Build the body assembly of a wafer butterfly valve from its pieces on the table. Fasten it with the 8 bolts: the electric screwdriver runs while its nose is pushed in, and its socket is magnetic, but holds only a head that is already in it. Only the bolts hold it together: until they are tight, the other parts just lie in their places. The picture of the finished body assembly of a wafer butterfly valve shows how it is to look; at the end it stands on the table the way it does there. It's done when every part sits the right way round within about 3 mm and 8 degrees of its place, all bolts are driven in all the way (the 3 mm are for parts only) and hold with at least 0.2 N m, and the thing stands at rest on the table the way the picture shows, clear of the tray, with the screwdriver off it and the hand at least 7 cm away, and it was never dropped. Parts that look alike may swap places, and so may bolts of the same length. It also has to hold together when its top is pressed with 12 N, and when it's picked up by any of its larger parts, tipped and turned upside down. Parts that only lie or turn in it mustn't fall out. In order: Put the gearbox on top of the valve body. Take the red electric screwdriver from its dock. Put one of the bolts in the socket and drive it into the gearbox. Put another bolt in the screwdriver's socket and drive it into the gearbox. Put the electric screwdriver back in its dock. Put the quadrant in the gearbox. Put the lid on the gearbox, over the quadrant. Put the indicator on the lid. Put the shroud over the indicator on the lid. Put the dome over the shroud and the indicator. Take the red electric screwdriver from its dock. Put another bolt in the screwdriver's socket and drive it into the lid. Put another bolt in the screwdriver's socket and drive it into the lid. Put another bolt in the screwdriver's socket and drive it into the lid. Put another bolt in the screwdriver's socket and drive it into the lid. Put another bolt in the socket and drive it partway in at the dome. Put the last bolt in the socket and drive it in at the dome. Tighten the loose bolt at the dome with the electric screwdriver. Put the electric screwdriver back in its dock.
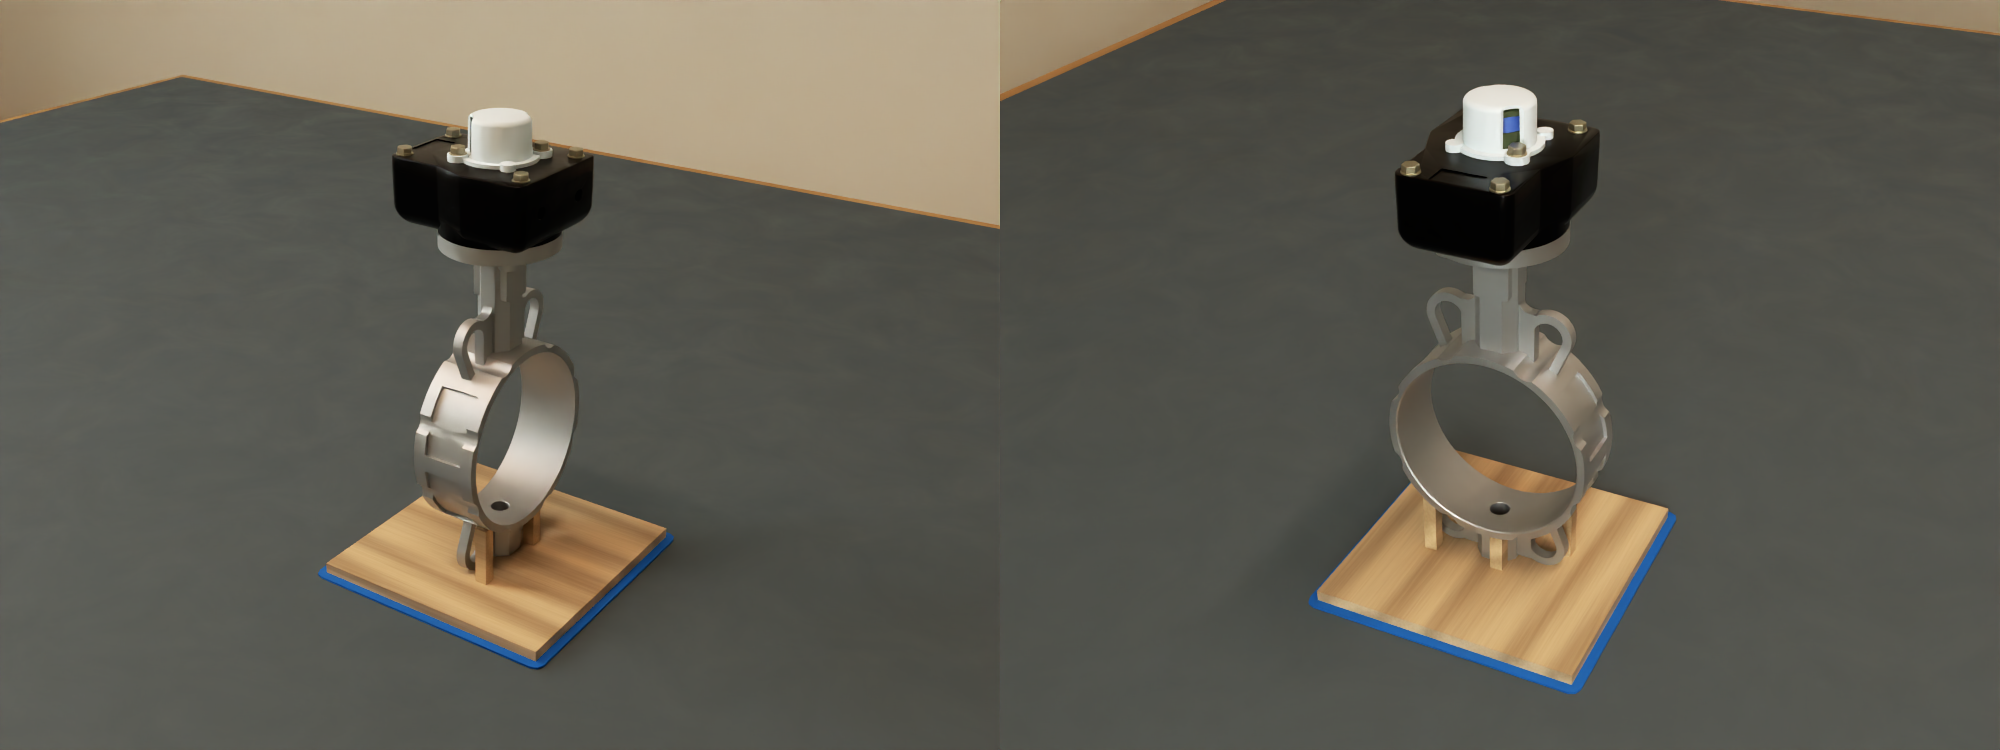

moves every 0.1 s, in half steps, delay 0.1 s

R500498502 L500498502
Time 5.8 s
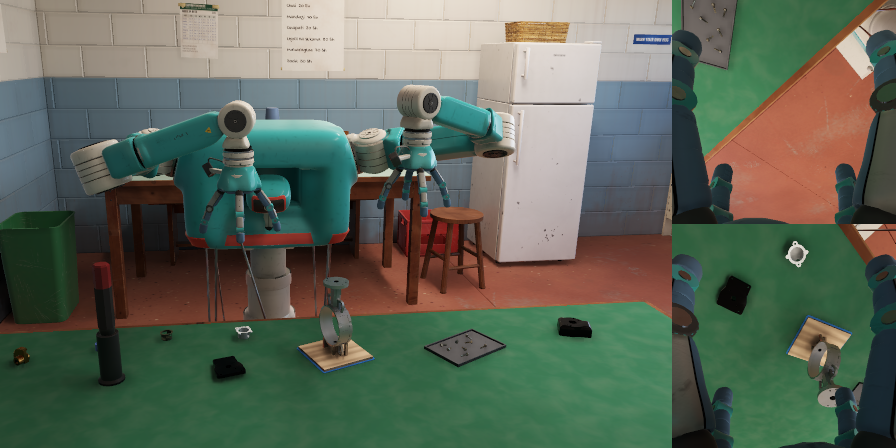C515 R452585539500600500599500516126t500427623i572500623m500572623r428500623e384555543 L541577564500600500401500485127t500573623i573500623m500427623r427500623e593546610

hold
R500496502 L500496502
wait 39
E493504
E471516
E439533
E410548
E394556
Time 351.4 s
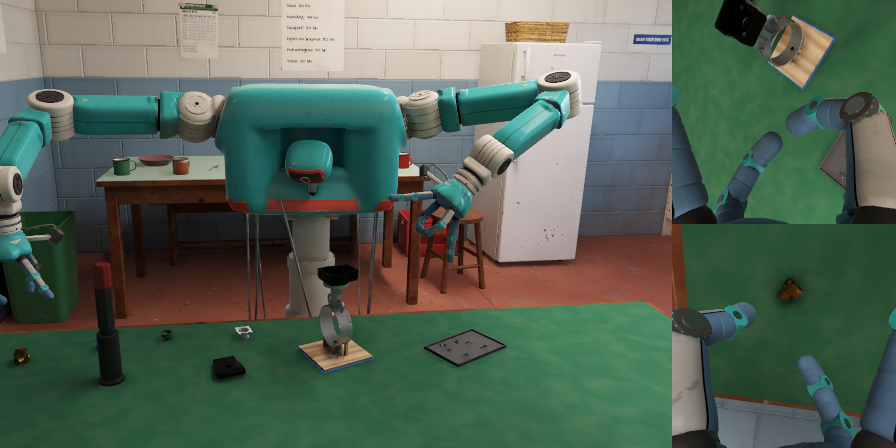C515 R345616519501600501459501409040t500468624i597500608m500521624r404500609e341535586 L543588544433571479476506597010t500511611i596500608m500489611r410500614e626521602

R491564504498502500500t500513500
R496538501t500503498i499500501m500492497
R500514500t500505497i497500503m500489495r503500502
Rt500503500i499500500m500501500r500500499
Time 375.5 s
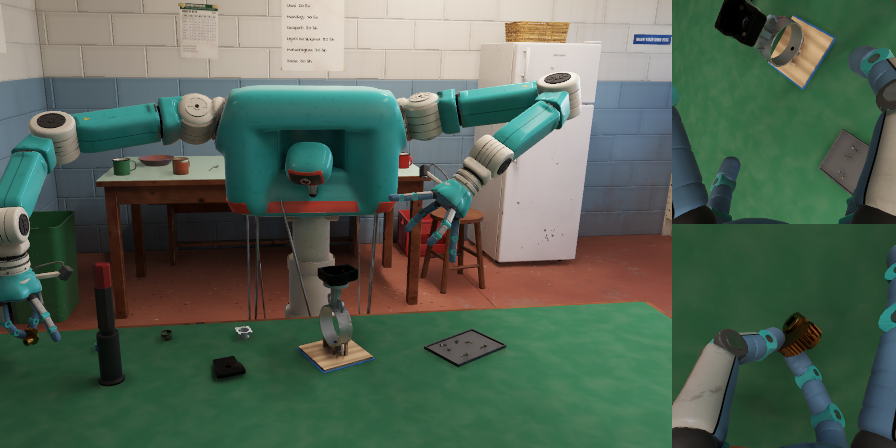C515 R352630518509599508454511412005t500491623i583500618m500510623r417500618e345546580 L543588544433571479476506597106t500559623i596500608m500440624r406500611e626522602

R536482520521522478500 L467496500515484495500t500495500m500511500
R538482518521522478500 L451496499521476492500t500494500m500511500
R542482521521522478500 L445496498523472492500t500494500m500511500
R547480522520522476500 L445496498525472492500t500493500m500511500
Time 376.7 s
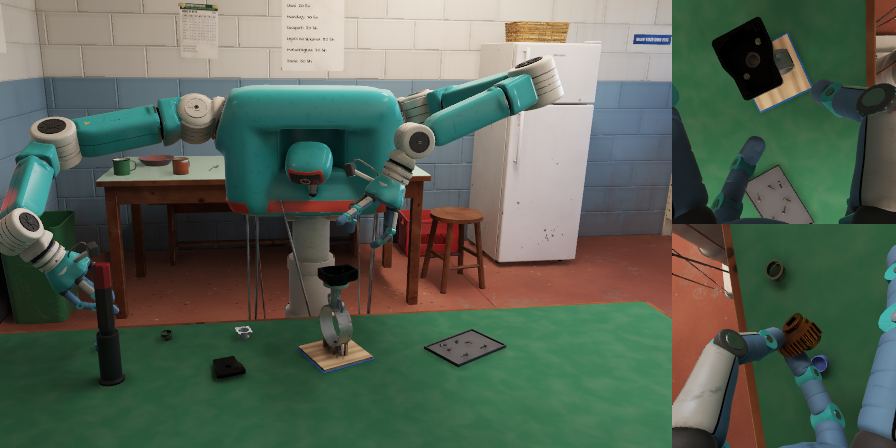C515 R387621532561573531441567456005t500491623i583500618m500510623r417500618e345550580 L512589541456589489429473565048t500532623i596500608m500471624r406500611e601513569

R595486520517518481500 L448494495525472492500t500493497i495500504m500515495r503500502
R598484517517516483500 L448494495525472492500i493500505m500512496r505500504
R606480516515516483500e507514493 L448496495525472492500t500493498i494500505r506500504
R604482516515518483500 L446498495525474492500t500502502i504500496m500489503r496500497
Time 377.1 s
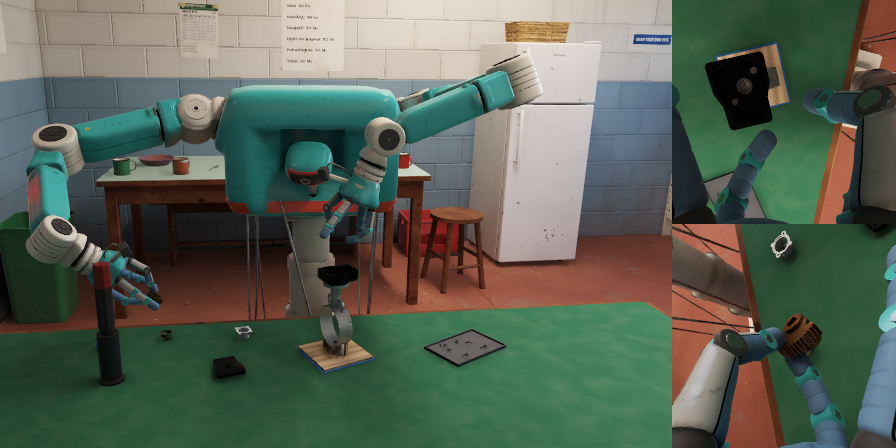C515 R411618536575559530447581475005t500491623i583500618m500510623r417500618e346554580 L500588540464593499414467539027t500525620i590500613m500485619r412500616e584513558

R601484519515518483500 L446498495525474492500m500487504
R599486519515518483500 L446496495525472492500r492500494
R600486517515516481500 L446494493523472492500r496500497
R600486515515516481500e518534487 L448498493523472492500r497500497
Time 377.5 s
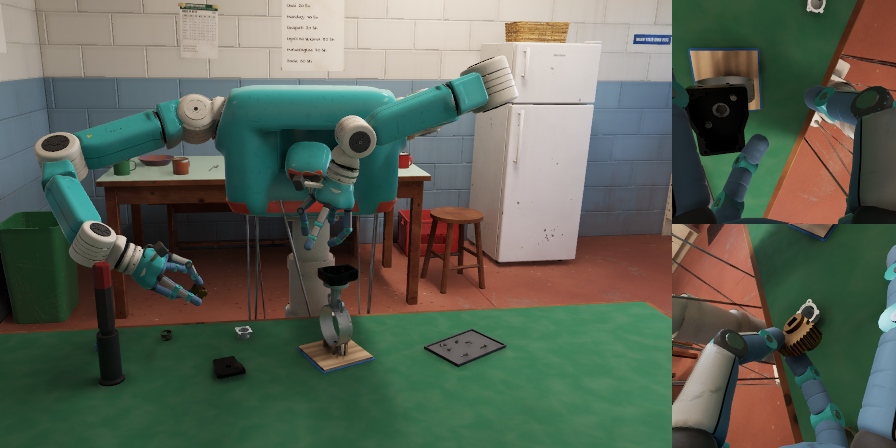C515 R430616539584547526454588490005t500491623i583500618m500510623r417500618e347558579 L490588539469595509407468518042t500528623i593500612m500473623r407500612e574514554

R602484516515518483500 L448508493525474494500r497500497
R603484518515518483500 L448518495525474494500r497500497
R603486520515516483500 L449526497525472492500
R588488517512514486500e530552497 L451536499521476492500e437532491
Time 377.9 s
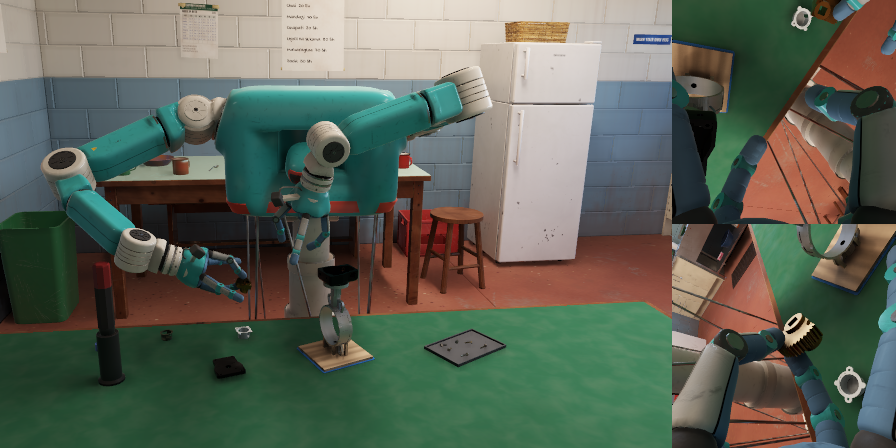C515 R453613542592533520465594506005t500491623i583500618m500510623r417500618e352566576 L479591537471594521404472493043t500528623i593500612m500472623r407500611e561519550

R565490513508512488500 L456550504515482495500
R538492508505508493500 L467550510509488496500
L480544514
R502496502 L490528512
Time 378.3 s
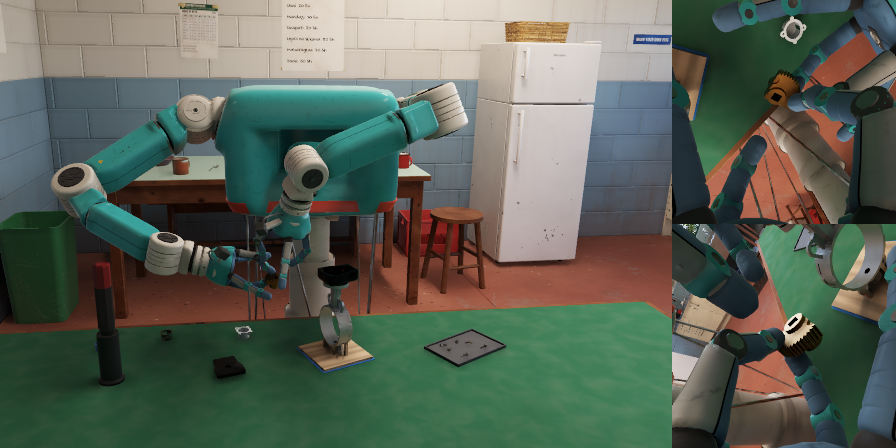C515 R465611544596525515473595514005t500491623i583500618m500510623r417500618e357575575 L470602538473592528405478479043t500528623i593500612m500472623r407500611e549527548

hold
hold
hold
hold
hold
